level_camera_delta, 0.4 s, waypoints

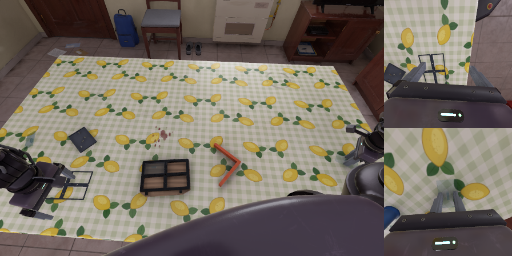R 638 691 322, 0 100 0, 58 1 81, 26. L -401 575 152, 0 100 0, -17 0 -99, 110. Base. Head -20 55. Camera 706, 0 82 57, 100 0 0

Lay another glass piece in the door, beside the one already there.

R501500500500501500494 L500500500 B500500500 E500500
